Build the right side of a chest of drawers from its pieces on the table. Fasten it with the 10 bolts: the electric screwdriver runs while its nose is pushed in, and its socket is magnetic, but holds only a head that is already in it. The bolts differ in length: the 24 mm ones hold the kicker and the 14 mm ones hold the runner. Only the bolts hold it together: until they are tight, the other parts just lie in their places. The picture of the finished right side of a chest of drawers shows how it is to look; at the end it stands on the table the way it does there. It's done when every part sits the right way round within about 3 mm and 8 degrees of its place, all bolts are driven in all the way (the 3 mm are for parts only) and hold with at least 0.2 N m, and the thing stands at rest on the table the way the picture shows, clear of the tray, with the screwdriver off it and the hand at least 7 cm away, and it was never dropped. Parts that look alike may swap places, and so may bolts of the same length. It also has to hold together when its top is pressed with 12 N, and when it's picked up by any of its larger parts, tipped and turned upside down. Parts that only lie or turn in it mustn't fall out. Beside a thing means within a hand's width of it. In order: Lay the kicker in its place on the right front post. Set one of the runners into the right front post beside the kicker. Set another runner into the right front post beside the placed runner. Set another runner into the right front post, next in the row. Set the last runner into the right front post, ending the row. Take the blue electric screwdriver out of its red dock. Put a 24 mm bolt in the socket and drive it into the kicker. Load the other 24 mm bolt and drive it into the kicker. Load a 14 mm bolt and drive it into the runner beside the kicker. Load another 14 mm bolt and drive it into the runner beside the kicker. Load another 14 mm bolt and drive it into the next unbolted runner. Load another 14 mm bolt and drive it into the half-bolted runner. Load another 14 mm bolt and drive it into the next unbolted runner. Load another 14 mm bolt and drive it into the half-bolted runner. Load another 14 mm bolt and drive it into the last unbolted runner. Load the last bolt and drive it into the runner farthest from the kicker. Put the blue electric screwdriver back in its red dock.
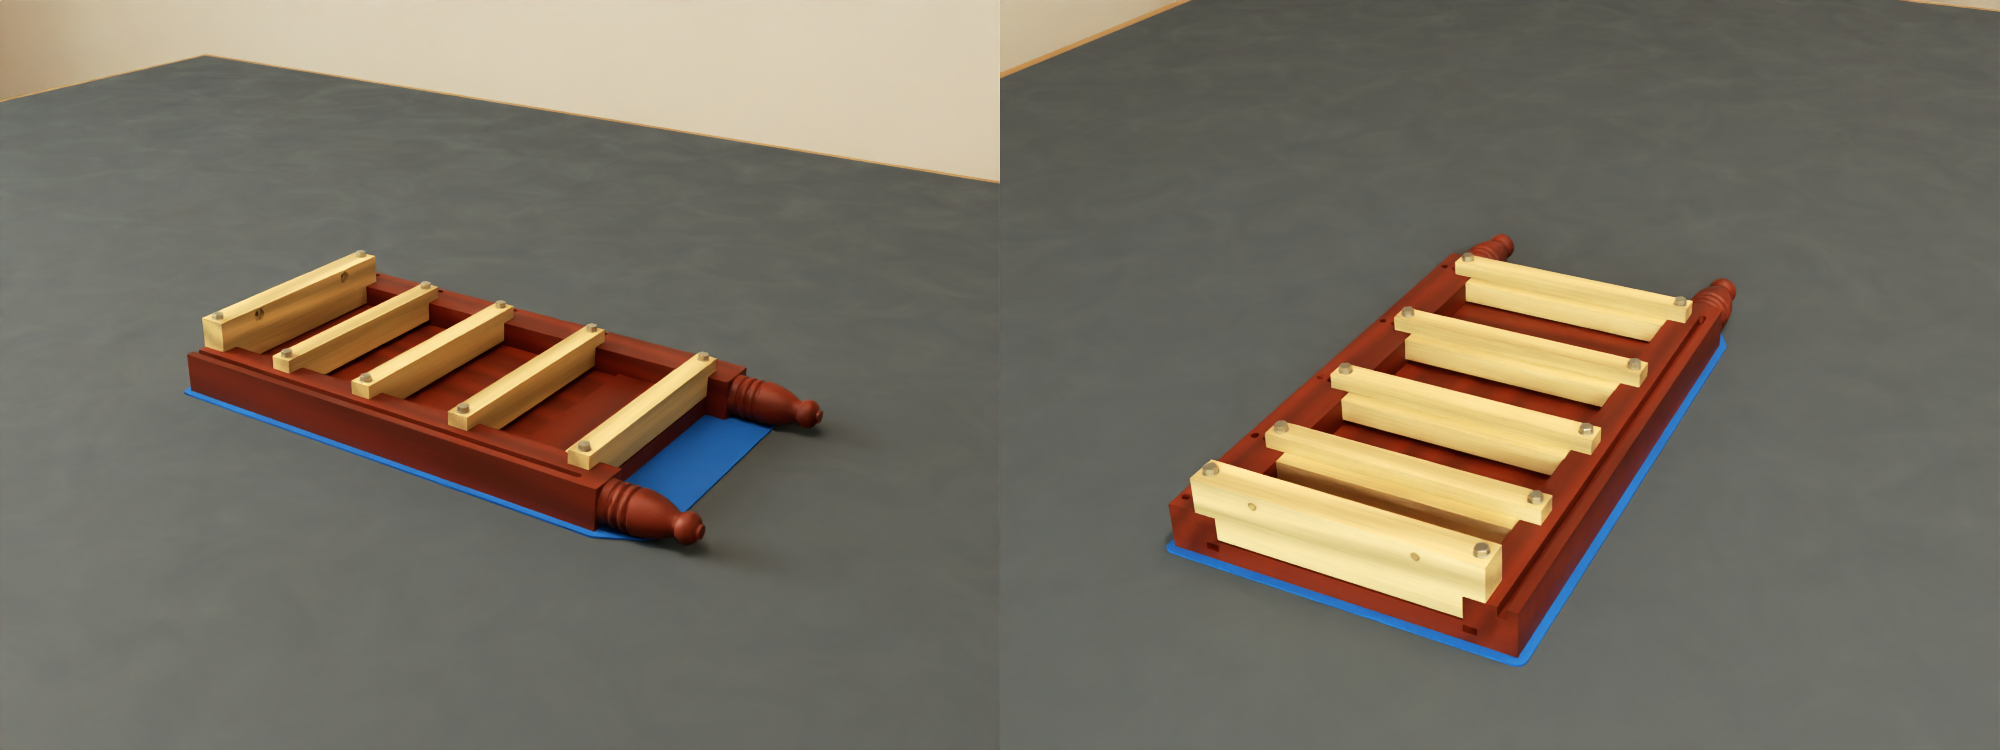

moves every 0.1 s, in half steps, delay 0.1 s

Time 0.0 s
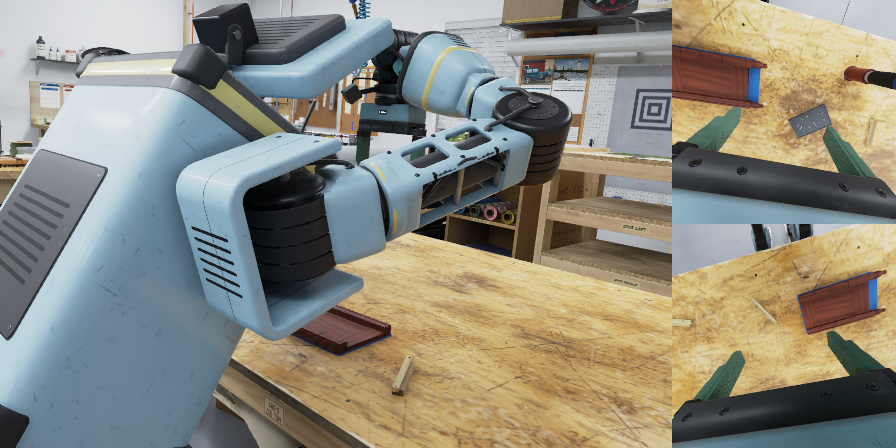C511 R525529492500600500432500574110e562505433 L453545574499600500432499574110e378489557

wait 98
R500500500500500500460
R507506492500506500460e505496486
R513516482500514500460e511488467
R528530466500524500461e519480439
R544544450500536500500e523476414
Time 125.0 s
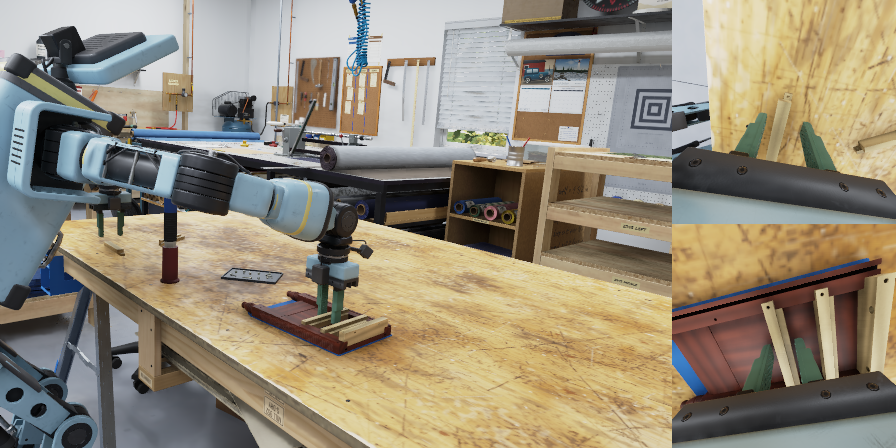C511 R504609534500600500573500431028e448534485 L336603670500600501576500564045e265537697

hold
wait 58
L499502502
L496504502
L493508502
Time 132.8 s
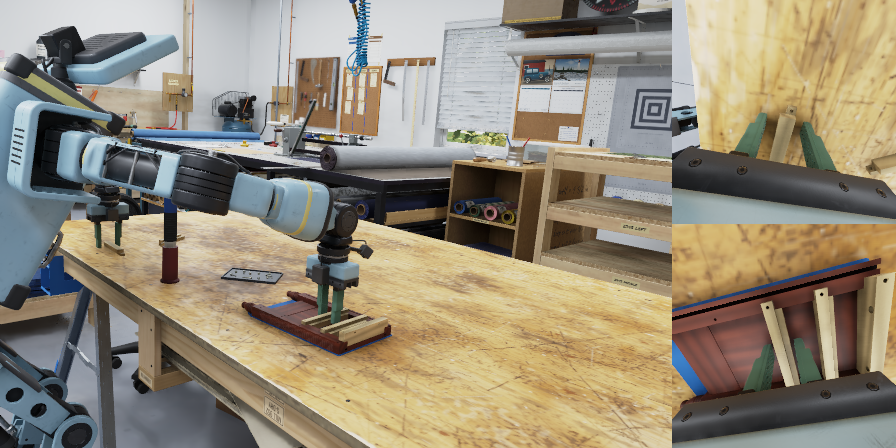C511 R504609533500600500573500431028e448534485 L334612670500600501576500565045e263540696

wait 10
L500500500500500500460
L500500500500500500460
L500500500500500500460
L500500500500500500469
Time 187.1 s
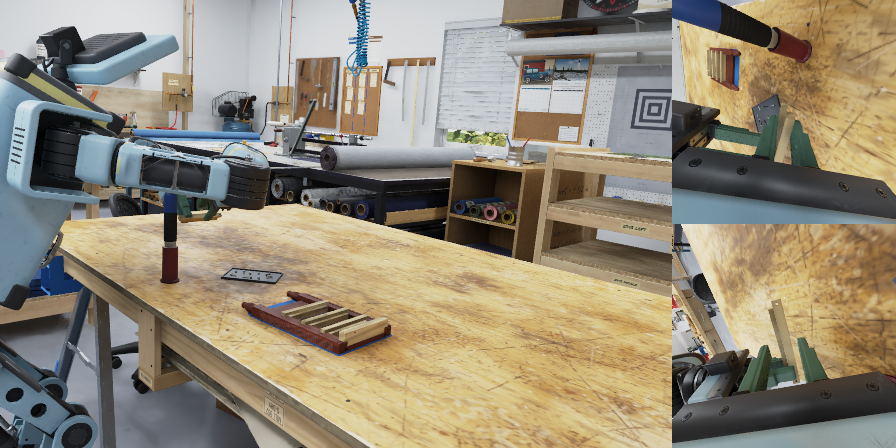C511 R412576641452571552547571448036e456540538 L403580634548571448452570552017e308545698

R489514509
R493510508
R496506505
hold
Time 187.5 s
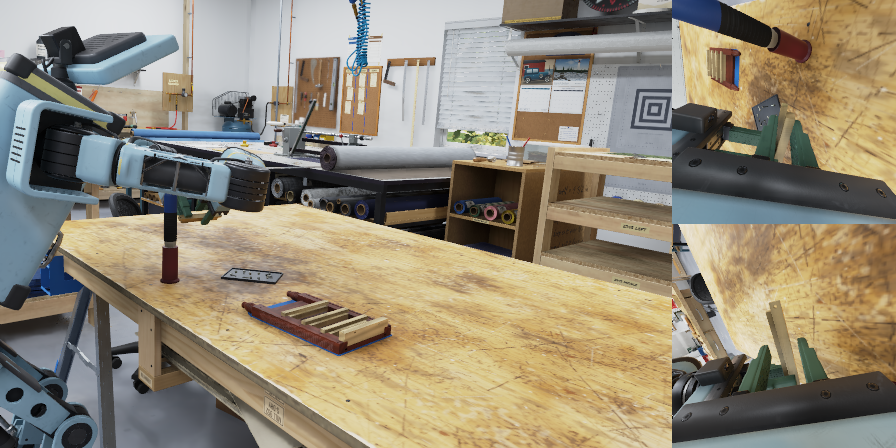C511 R410579643452571552547571447036e456541540 L403580634548571448452570552017e308545698

hold
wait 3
R500500500501500498464
hold
hold
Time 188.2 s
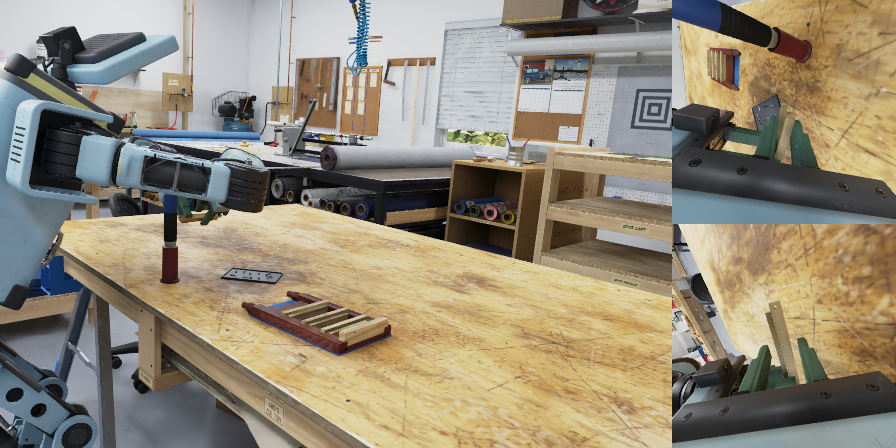C511 R410579643453571553548571448027e456541540 L403580634548571448452570552017e308545698

hold
hold
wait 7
L500500500500500500516
hold
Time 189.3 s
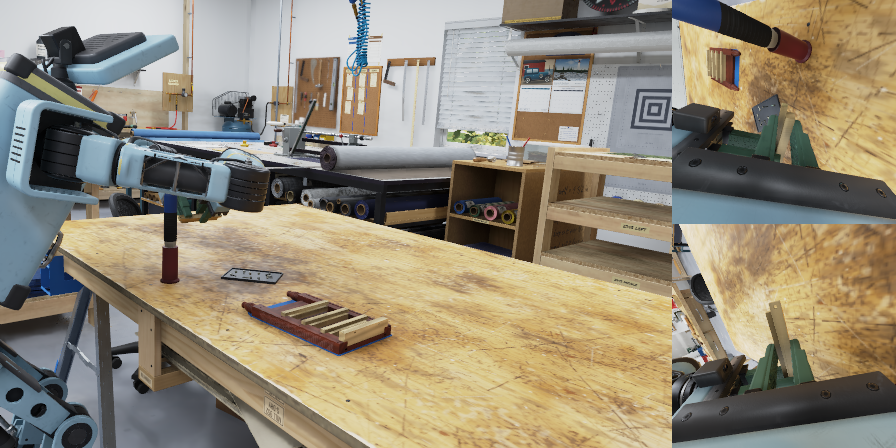C511 R410579643453571553548571448018e456541540 L403580634548571448452570552020e308545698

hold
hold
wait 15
L499496502
L496492505
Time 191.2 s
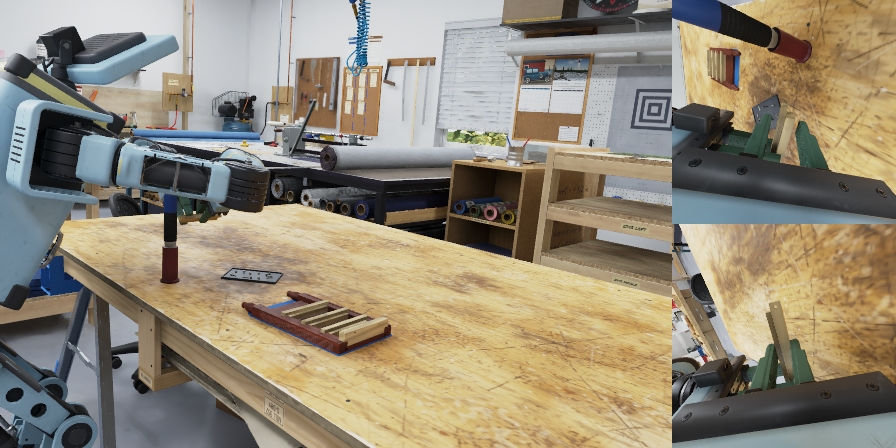C511 R410579643453571553548571448018e456541540 L402579634548571448452570552033e308545698

L491484511
L483476517
L477470523
L478468526e471478509
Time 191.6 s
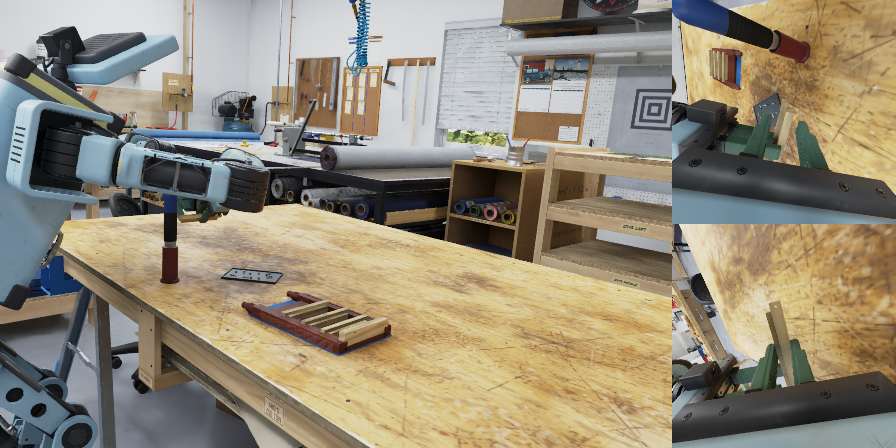C511 R410579643453571553548571448018e456541540 L399575638548571449452570552033e303543699

R505500494503496497500e502492494 L482472521
R515502483506486487500 L488480514
R529506467511472472500 L495488506
R542514446517456459500
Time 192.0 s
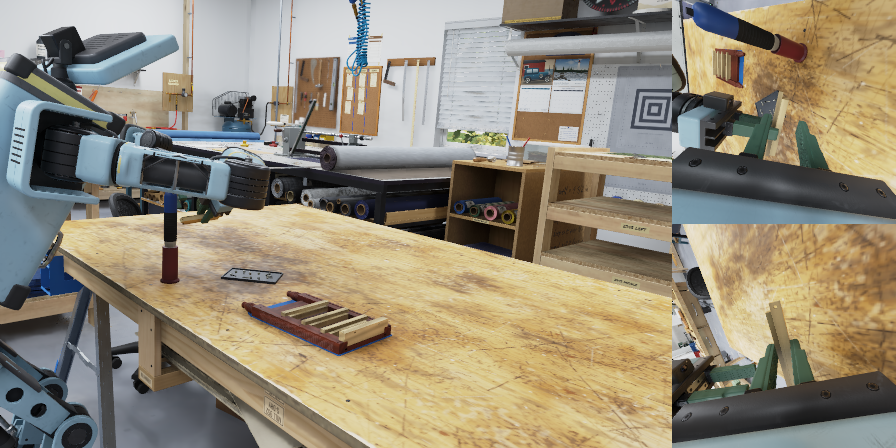C511 R413580639455573551561567457018e456540537 L396570641548571448452570552033e300540700

R554514433521444452500
R556516427519438448500
R555516426518434446500
R556514427517432448500
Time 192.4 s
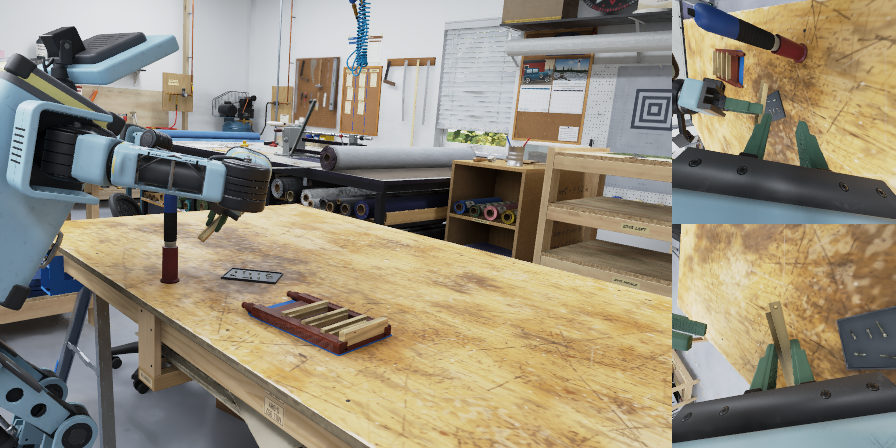C511 R425583624464582544592539502018e458539523 L396570641548571448452570552033e299540700

R558514425514428451500e499486443
R559516427513426452500
R559516427511426454500
R558516425509424457500
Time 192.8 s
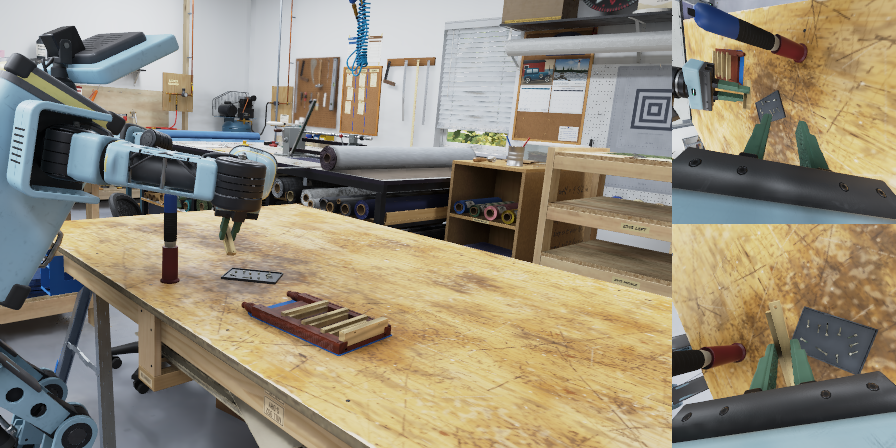C511 R438587607474590535583503555018e457536511 L396570641548571448452570552033e299539700

R558512425504424459500
R559512427503422460500
R559510427500420463500e490486454
R559512424498420463500
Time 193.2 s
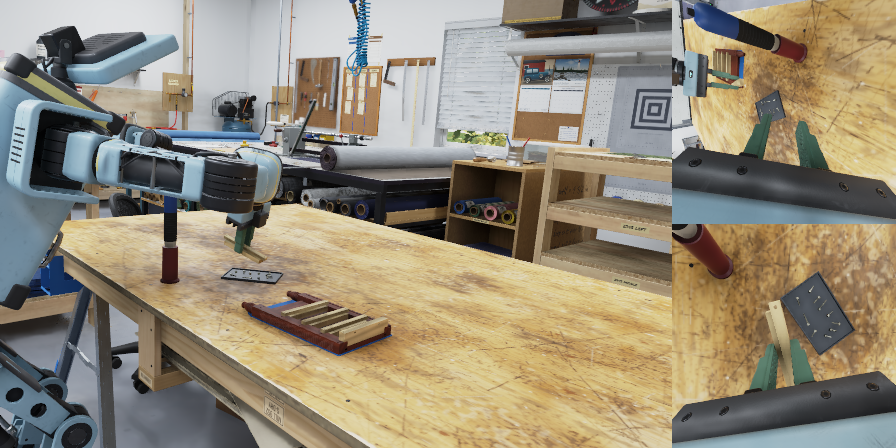C511 R451590590485596525535482592018e454534499 L396570641548571448452570552033e300540700

R558512425495420466500
R559510427494420468500
R562510427491418471500
R562512427488418474500
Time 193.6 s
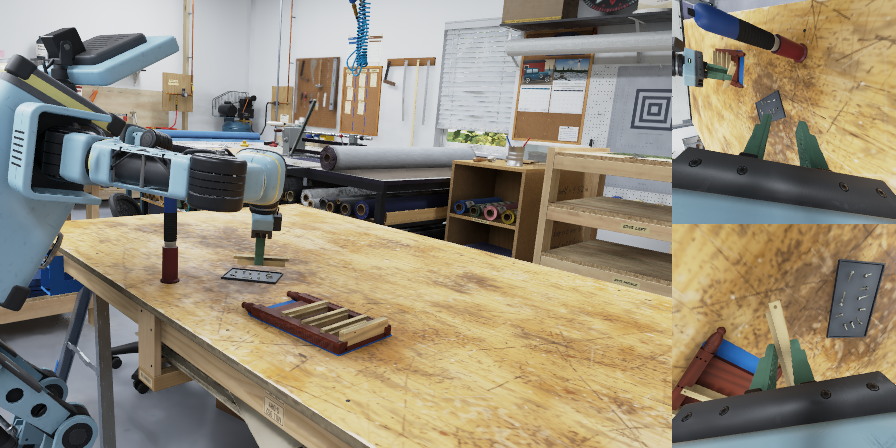C511 R464592573497599515471485594018e451533490 L396570641548571448452570552033e300540700

R558516431487424478500e484490467
R551520439489438482500
R543526448492458488500
R530538457495478493500
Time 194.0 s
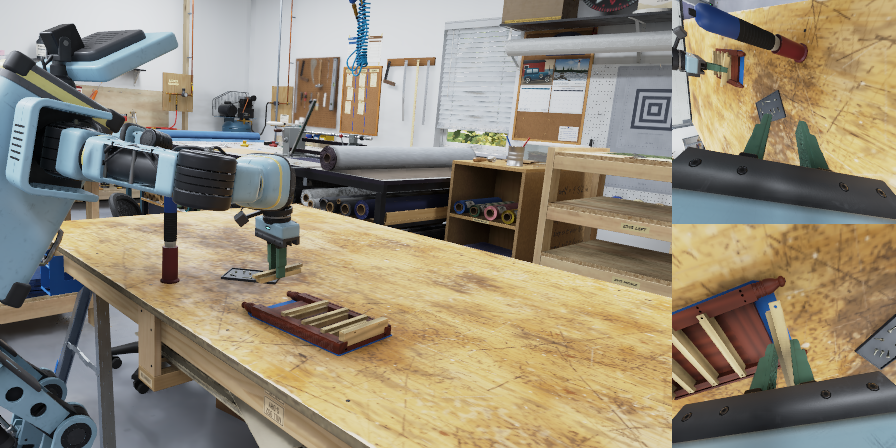C511 R475597559505600507430498571018e447532483 L396570641547571448452570552033e299539700

R521534470498492496500
R514526481
R508514491
R501506496
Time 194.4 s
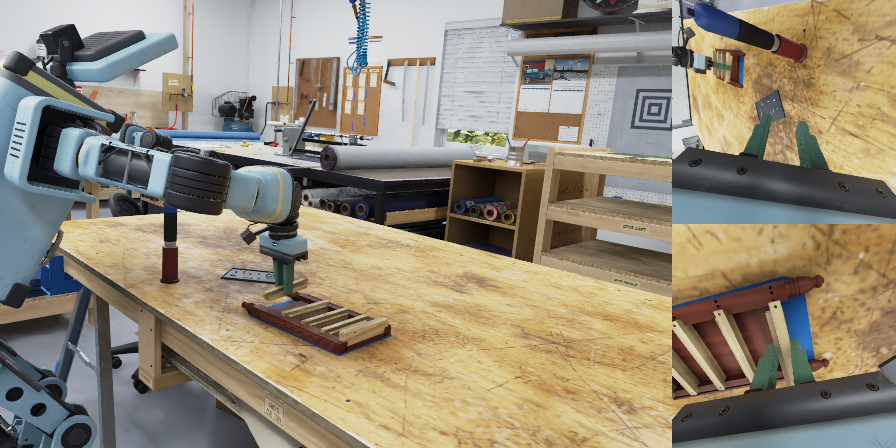C511 R478602554506600507427500569018e446533481 L396570641548571448452570552033e299539700

hold
R500500500
hold
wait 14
R500504500
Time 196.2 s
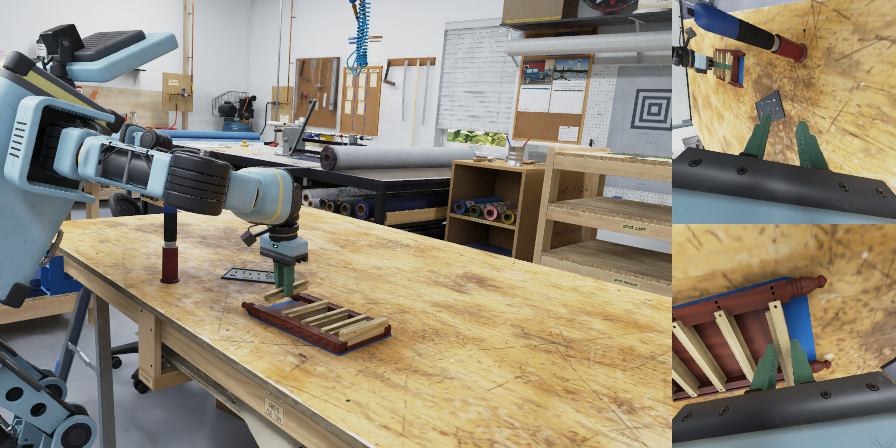C511 R478603554506600507427500569018e446533481 L396570641548571448452570552033e299539700

R498508499
R498510499499498502500
R500510500
R500510500500500500500
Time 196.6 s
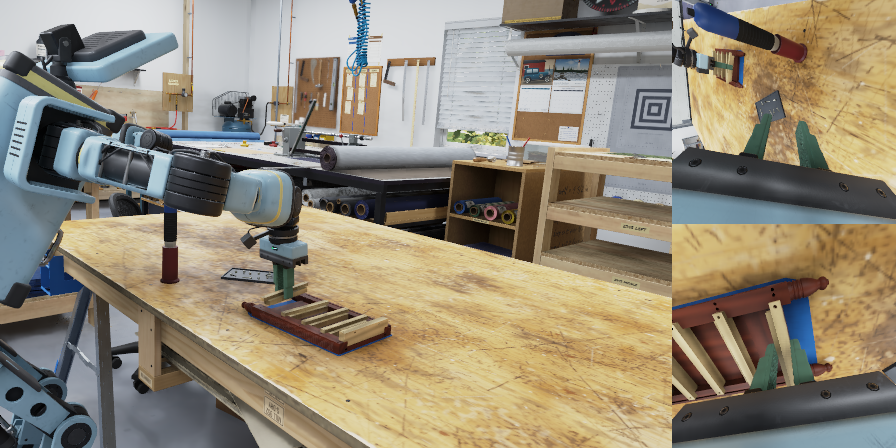C511 R478605554505600506427500568018e446534481 L396570641548571448452570552033e299539700

R500510500
R498506499
R498502499
R497500497
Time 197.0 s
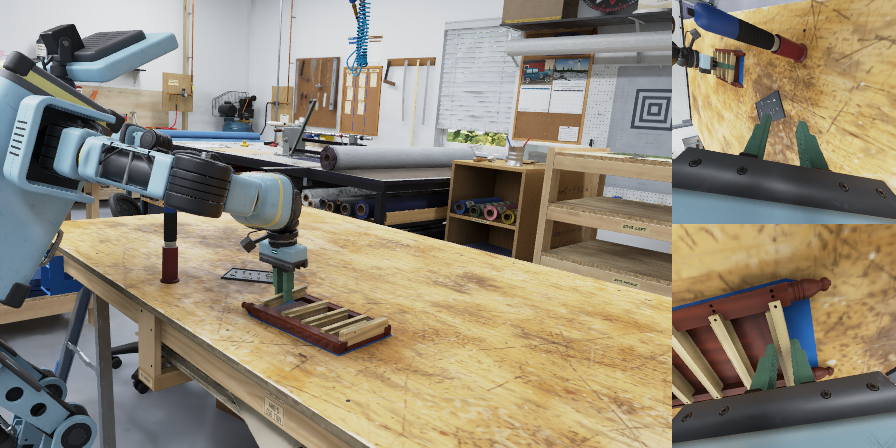C511 R478606554506600506427500568018e446534481 L396570641548571448452570552033e299539700

R497500497499500502500
R500502497497500503500
R498504496495500506500
R498504496493500505500
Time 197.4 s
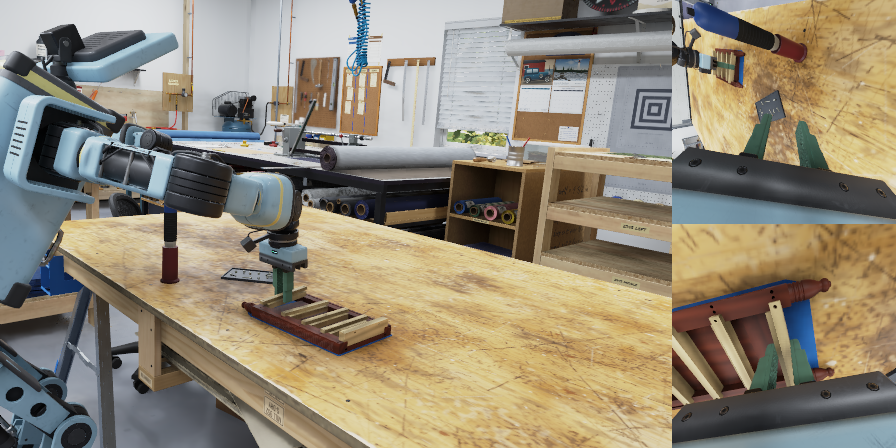C511 R478606554504600505427500568018e446534482 L396570641548571448452570552033e299539700

R498504499493500505500
R498506499495500506500
R498506499495500506500
R498508499
